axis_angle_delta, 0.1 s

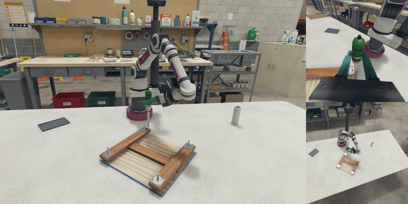R 252 27 952, -69 -59 -42, -64 76 0, 31. Camera 1093 -66 1278, -92 13 -36, 13 99 2

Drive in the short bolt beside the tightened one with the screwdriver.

position: 0.0 -0.6 2.7; rotation: 0.37 -0.93 -0.01 2.7; gripper: 0.0
